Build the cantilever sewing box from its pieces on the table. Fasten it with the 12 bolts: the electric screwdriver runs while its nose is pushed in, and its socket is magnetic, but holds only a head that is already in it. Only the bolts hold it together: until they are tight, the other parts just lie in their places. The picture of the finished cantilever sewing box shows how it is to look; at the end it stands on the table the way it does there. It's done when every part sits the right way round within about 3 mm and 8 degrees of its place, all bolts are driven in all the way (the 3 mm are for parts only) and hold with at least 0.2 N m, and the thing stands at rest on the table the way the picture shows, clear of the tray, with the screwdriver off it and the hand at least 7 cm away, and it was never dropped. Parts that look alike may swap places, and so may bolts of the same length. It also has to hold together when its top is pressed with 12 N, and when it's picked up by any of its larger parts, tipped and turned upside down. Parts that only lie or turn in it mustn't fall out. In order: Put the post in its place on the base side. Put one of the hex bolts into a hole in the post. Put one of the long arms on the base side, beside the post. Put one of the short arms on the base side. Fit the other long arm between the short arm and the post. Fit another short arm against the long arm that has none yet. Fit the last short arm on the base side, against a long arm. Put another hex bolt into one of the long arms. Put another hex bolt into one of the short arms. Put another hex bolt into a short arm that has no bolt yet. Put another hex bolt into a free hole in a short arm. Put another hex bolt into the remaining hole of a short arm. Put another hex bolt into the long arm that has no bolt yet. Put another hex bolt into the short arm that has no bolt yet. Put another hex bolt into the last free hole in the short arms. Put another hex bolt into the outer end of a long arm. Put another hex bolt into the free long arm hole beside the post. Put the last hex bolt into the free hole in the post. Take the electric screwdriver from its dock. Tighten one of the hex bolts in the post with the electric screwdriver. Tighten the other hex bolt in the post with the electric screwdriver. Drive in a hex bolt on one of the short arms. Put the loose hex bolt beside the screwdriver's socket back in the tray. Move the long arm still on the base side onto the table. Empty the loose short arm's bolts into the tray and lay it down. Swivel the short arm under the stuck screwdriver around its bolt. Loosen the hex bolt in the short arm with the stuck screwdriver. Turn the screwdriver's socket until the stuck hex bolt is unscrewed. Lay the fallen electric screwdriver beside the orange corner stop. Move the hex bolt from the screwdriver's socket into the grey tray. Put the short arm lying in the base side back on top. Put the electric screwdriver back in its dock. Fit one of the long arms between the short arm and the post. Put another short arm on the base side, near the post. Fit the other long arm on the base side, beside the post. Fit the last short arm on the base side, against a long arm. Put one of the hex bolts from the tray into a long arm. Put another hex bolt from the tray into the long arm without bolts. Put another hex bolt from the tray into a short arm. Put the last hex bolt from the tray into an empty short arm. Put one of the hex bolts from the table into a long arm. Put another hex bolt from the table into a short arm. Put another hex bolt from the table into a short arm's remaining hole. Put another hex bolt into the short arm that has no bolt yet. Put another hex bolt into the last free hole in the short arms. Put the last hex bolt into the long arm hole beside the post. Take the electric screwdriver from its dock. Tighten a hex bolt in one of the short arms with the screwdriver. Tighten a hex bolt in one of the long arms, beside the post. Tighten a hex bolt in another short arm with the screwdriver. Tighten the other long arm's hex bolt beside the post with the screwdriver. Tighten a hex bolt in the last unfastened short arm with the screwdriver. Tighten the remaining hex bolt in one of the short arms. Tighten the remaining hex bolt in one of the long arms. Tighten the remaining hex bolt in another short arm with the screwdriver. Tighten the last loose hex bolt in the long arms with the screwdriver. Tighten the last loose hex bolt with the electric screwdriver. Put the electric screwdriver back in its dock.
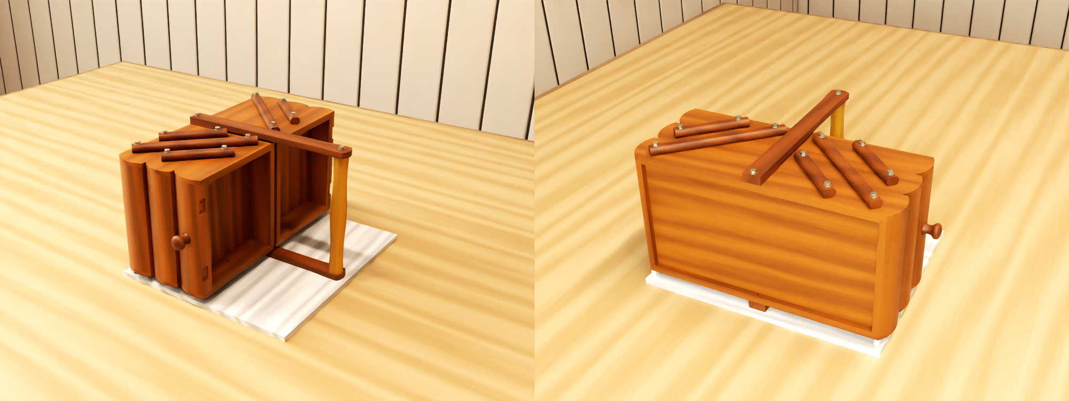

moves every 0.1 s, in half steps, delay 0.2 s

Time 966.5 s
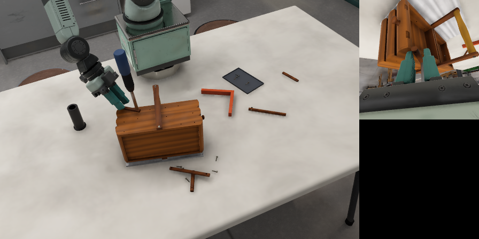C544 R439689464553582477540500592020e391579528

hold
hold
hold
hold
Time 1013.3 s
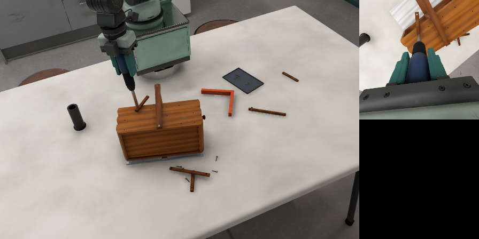C544 R448654462506600496594493466035e468554530

hold
hold
R500522503
hold
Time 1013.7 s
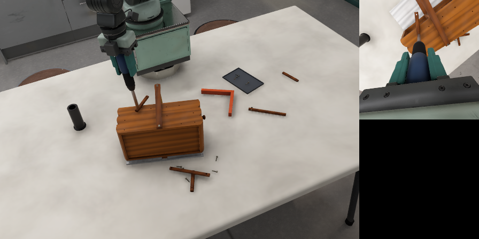C544 R448654462506600496594493466035e468554530

hold
R500498500500500500500
hold
hold
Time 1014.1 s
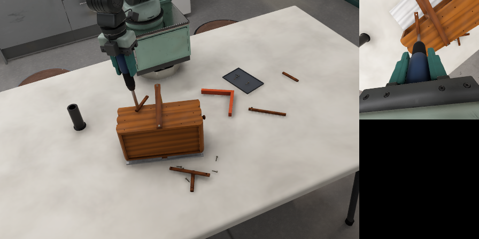C544 R448654462506600496594493466034e468554531

hold
hold
hold
hold
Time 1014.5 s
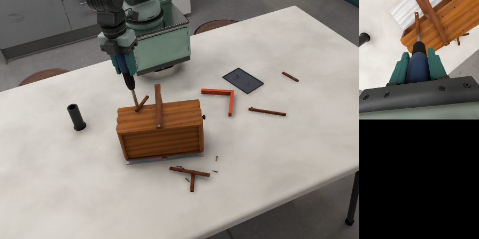C544 R448654462506600496594493467034e468554531

hold
hold
hold
hold
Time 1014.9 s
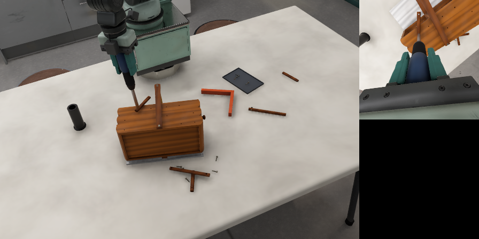C544 R448653462506600496594493467034e468554531

hold
R499506499
R500512500
R500514500501500501500
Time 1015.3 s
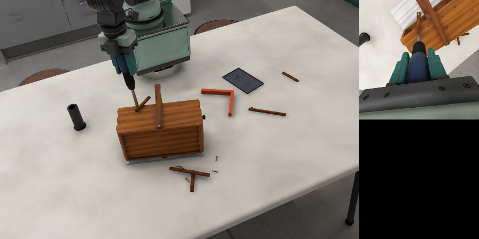C544 R448654462506600495594493467034e468554531

R501514499503502503500
R501516499503502506500
R503518500
R501520501503500506500
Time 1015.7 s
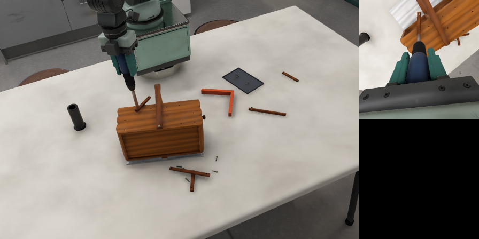C544 R448654462505600496594493467035e468554531

hold
R500520500503500506500
hold
R500522500
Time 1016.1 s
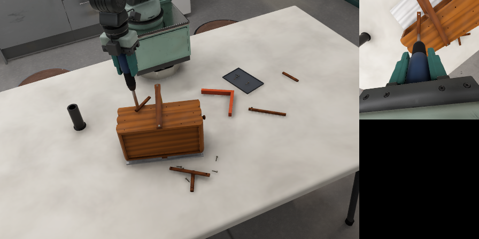C544 R449654462505600496594494467035e469554531

hold
hold
R500520500
hold
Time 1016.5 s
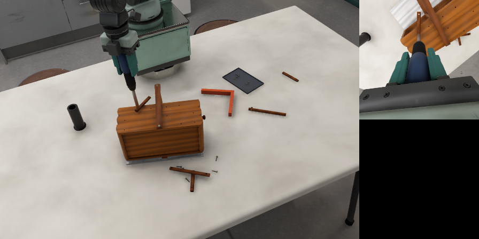C544 R449654462504600496594495466035e469554531

R500520500
hold
hold
hold
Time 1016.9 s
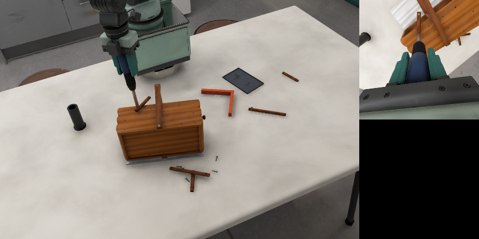C544 R449654462504600496594494466035e469554531

hold
hold
hold
hold
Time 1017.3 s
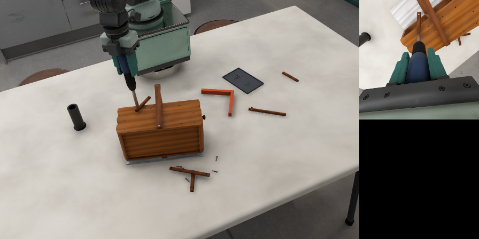C544 R449654462504600496594495466035e469554531

hold
hold
hold
hold
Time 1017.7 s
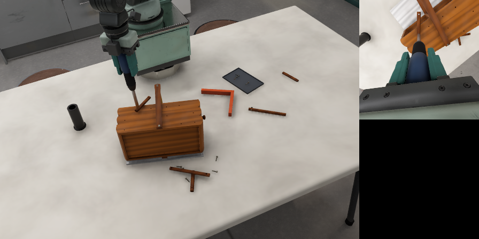C544 R449654462504600496594494466035e469554531

R501520501501500507500
R501522501503500509500
R503522500503500509500
R503520500502500511500
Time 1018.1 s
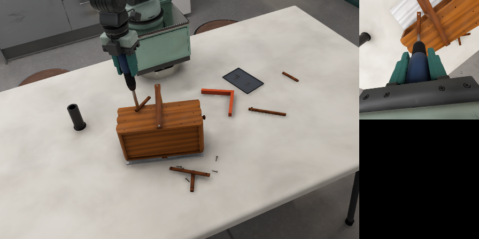C544 R449654462504600495594495466035e469554531

R503520500504500513500
R501522501
R501522501502500511500
hold
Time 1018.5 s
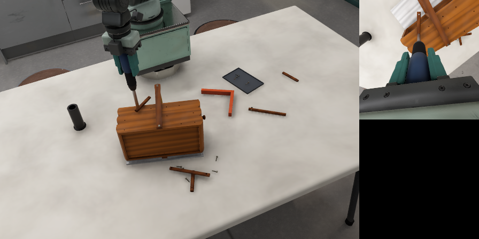C544 R450654462502600496594497466035e470554531

hold
hold
hold
hold
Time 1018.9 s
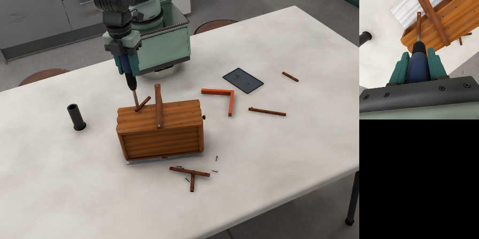C544 R450654462501600495594497466035e470554531

hold
hold
hold
hold
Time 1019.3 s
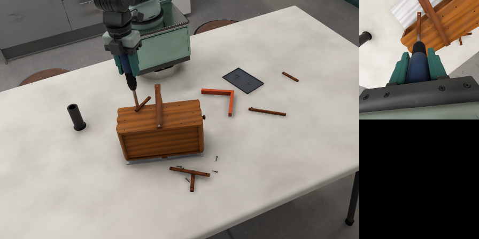C544 R450654462502600495594497466035e470554532

hold
Re485502490
hold
hold
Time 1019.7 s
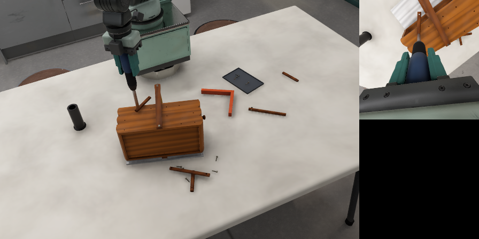C544 R450654462501600495594497466035e468553532

hold
hold
hold
hold
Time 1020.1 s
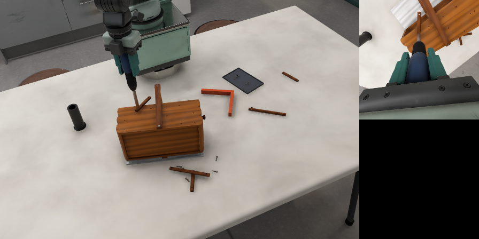C544 R450654462501600496594497466035e466553532

hold
R500522503504500510500
R501522501
hold
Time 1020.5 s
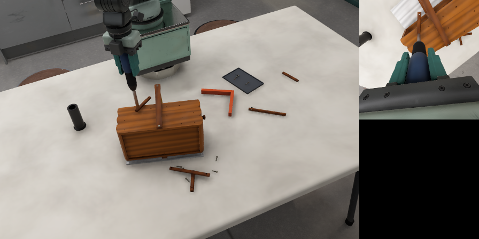C544 R450654462502600495594497466035e466553532

R503522500505500511500
R504522502
R504522502505498511500
hold
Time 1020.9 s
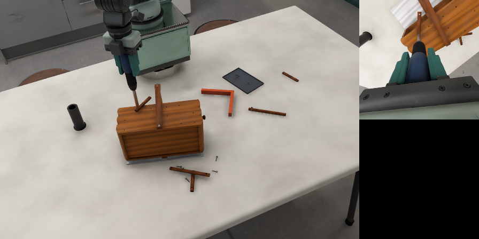C544 R450654462501600496594498466035e467553532

hold
hold
R503524503
hold
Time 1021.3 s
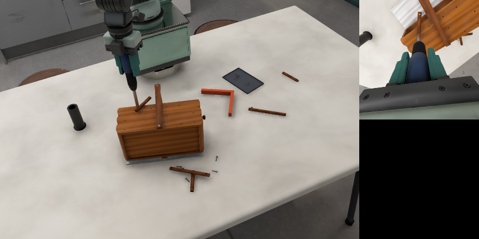C544 R450654462500600496594498466035e467553532

R503522503
R504522502505500511500
hold
hold
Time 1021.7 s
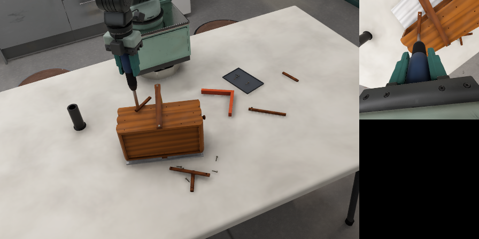C544 R450654462500600496594498466035e467553532

hold
hold
hold
Re495506486
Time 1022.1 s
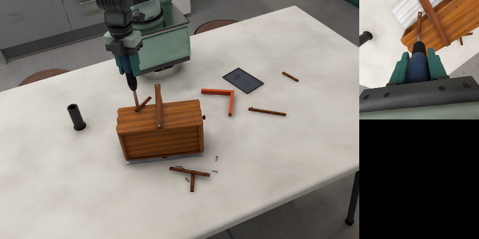C544 R450654462500600496594498466035e467553532

hold
hold
hold
hold
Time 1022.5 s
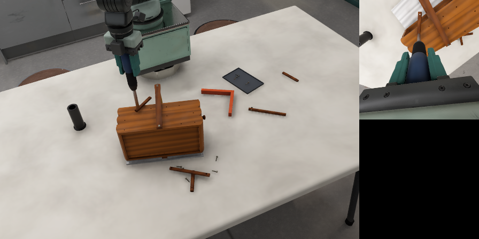C544 R450654462500600496594499466035e464552532

hold
hold
hold
hold
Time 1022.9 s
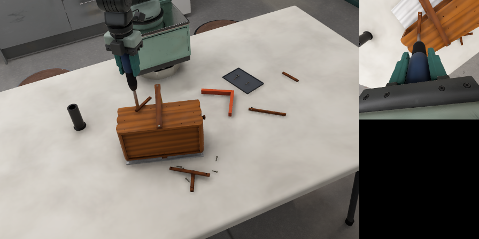C544 R450654462500600496594498466035e464552532

hold
hold
hold
hold
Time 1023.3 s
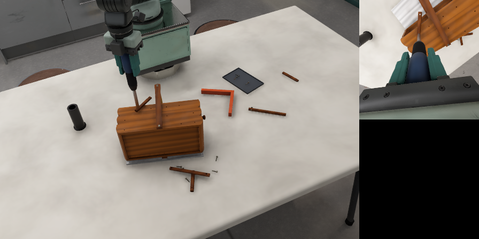C544 R450654462500600496594499466035e464552532

hold
hold
hold
hold
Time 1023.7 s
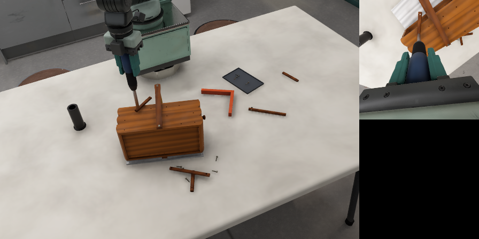C544 R450654462500600496594498466035e464552532

hold
hold
hold
hold
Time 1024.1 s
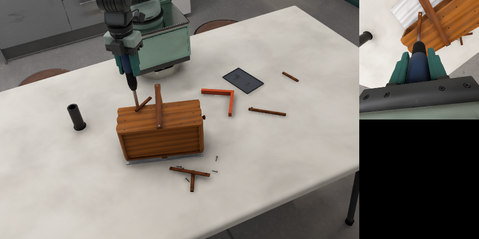C544 R450654462500600496594499466035e464552532

hold
hold
hold
hold
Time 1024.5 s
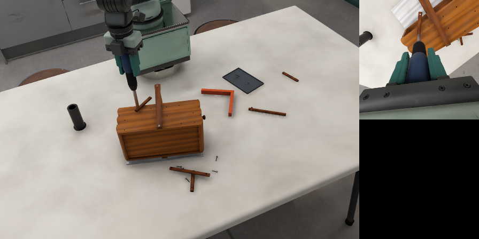C544 R450654462500600496594499466035e464552532

hold
hold
hold
hold
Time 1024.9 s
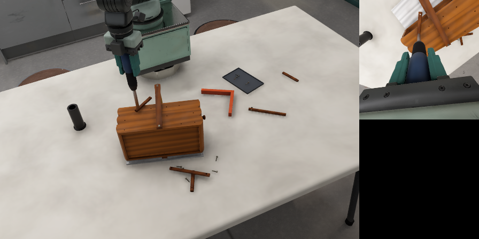C544 R450654462500600496594498466035e464552532

hold
R504524502505500511500
R506524503
R506522503505500514500
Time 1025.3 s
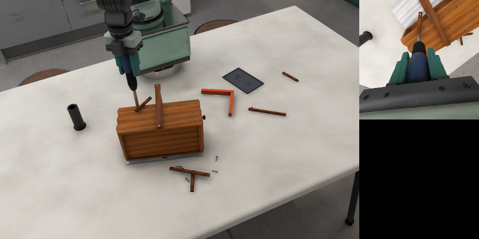C544 R450654462500600496594498466035e464552532

hold
R506524503
hold
R506522503505498514500
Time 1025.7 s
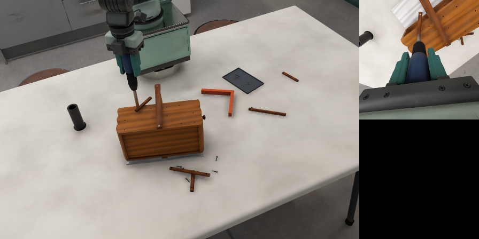C544 R451654462499600496594499466035e464552532

hold
R504524502
hold
hold
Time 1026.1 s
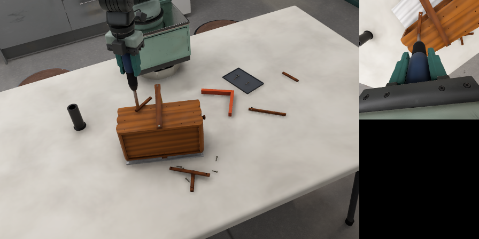C544 R451654462499600495594500466035e465552532

hold
hold
hold
hold
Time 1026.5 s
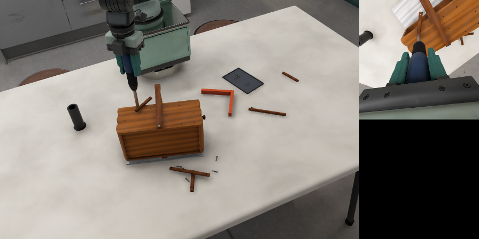C544 R451654462499600496594500466035e465552532

hold
hold
Re505508485
hold
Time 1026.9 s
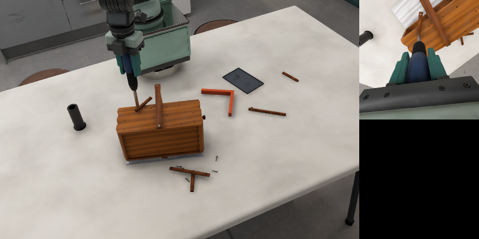C544 R451654462498600496594500466035e465552532

hold
hold
hold
hold
